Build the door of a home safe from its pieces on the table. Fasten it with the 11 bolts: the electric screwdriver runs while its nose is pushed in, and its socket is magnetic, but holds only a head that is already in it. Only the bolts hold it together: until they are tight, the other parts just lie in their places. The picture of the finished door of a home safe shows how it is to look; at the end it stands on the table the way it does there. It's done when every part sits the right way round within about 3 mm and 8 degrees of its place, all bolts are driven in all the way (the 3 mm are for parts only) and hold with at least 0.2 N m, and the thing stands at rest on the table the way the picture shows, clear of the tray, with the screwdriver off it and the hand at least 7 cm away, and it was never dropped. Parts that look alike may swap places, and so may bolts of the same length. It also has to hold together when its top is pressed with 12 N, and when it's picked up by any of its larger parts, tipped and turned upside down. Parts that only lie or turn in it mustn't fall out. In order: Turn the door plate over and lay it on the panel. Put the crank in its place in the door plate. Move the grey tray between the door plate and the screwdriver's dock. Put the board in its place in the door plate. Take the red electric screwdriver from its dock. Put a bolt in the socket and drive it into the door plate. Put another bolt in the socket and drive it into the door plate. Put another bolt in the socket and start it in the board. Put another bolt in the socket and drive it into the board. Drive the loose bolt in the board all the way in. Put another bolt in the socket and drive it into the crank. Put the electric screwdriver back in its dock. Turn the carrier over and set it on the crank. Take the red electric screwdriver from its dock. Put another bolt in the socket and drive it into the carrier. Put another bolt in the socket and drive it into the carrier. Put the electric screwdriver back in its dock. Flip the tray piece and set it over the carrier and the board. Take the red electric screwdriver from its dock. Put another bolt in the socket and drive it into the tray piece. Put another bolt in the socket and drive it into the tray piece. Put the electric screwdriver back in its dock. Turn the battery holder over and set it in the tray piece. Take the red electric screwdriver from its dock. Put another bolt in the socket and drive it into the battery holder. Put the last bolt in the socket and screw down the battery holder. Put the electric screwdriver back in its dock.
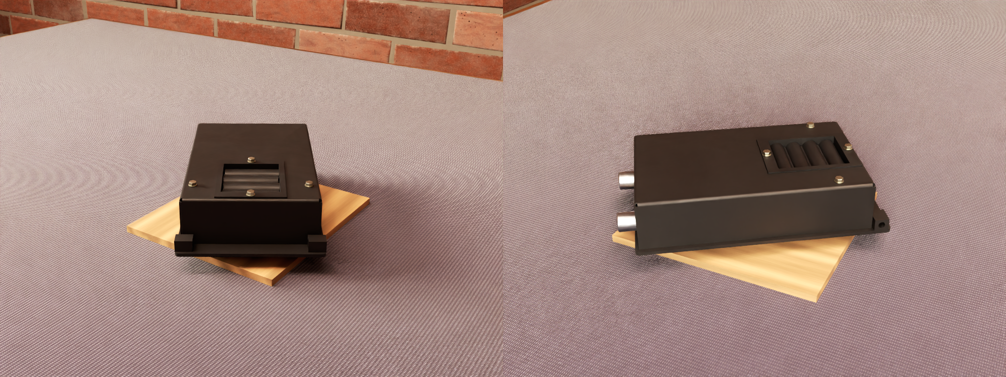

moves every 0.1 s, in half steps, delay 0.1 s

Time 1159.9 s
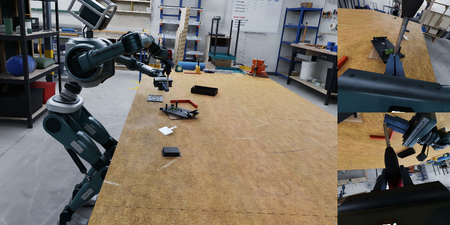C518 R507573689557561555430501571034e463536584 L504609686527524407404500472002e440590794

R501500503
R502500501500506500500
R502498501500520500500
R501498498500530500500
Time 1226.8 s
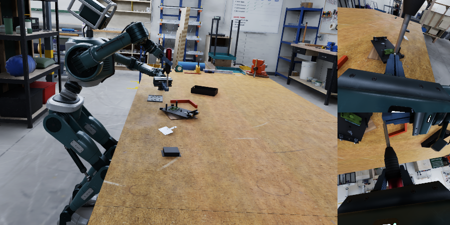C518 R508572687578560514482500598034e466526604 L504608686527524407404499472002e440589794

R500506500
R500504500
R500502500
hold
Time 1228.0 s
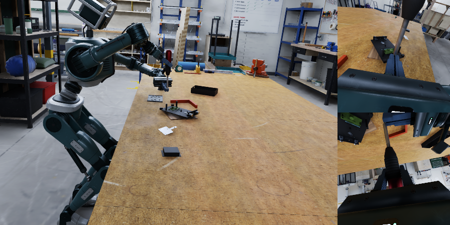C518 R508573687579560515482500598034e466527604 L503609686527525407404499472002e440589794

R500508500
hold
R500506500
hold
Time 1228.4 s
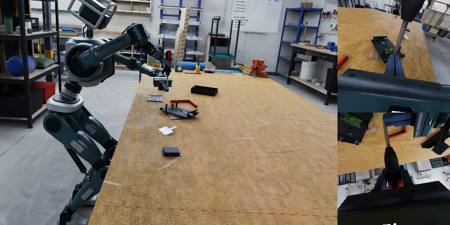C518 R508574687579560514482500598034e466527604 L503609686527525407404500472001e440589794

hold
R501504498
hold
hold
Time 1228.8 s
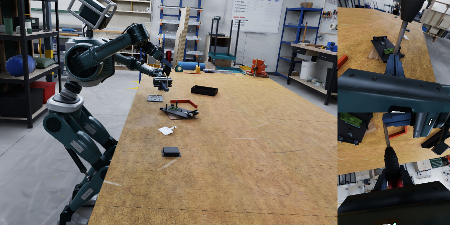C518 R508574687579560515482500598034e466527604 L503609686527525407404500472002e440589794

R500504500
hold
hold
R500502500
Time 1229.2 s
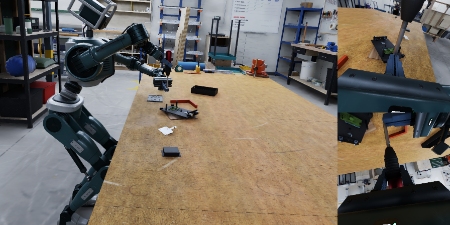C518 R508574687579560515482500598034e466527604 L504609686527525407404500472001e440589794

R500500500
R499498502500494500500
R499500504500482500500
R498500506500472500500
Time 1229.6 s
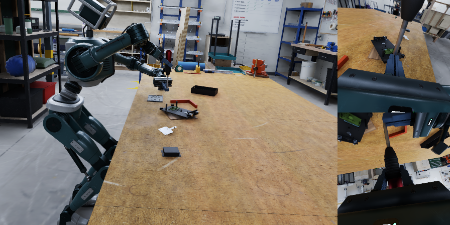C518 R508573687578560517478500598034e466527604 L504609686527525407404500472002e440589794

R497500505500466500500
R495500504500464500500
R495502504500464500500
R496502502499464502500
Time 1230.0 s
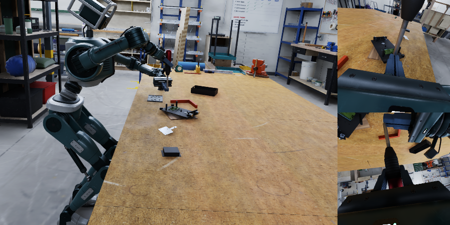C518 R507573688572560536454501589034e465531594 L503609686527525407404500472002e439589794

R497502501501464503500
R499502502502466501500e489516462
R499502502500468500500
R499500502500478500500
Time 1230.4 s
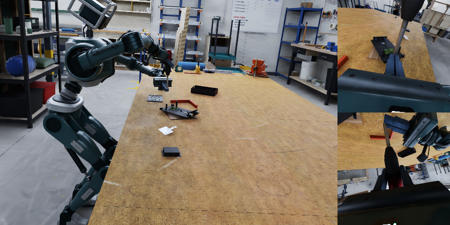C518 R507573689558560556430500572034e463536584 L503609686527525407404500472002e440589794

R501502503
R501502503497504501500
R502502504499518502500
R503502499500528500500
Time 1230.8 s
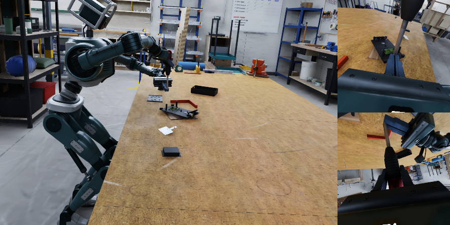C518 R507573689557560556430501571034e463536583 L503609686527525407404500472002e440589794

R502500497500534500500
R502500494500538500500
R502500494500538500500
R503502495500538500500
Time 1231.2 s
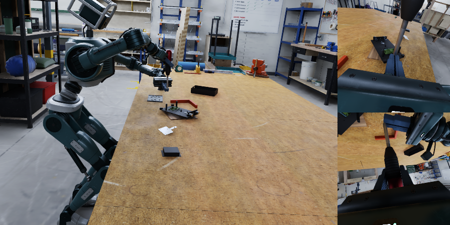C518 R507573688570560538452501588034e465531592 L503609686527525407404500472002e440589794

R503500495500538500500
R502500494500538500500
R502502494500540500500
R500502493500538500500
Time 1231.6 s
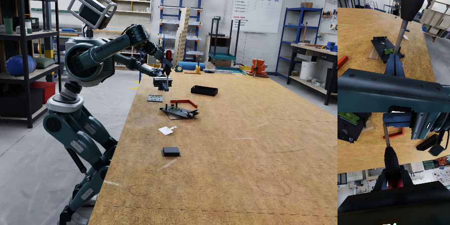C518 R508573687577560520475500597034e466528600 L503609686527525407404500472002e440589794

R500500493500538500500
R500500493500538500500
R499502494500538500500
R499500494500536500500
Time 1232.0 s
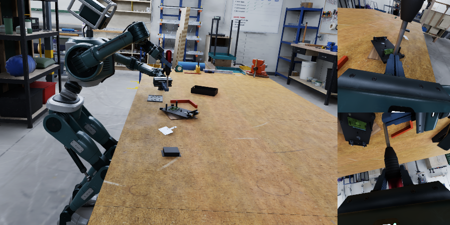C518 R508573686580560494507500600034e467525615 L503609686527525407404500472002e440589794

R497500493498536499500
R497500493498534499500
R498500496499532502500
R499500497499514502500
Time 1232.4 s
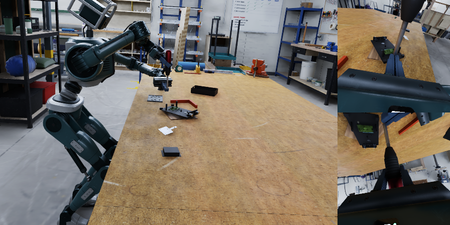C518 R508573685576560474533500595034e466525625 L503609686527525407404500472001e440589794

R499500502498486499500
R501500503500468500500
R502498504499464502500
R501500506497462501500
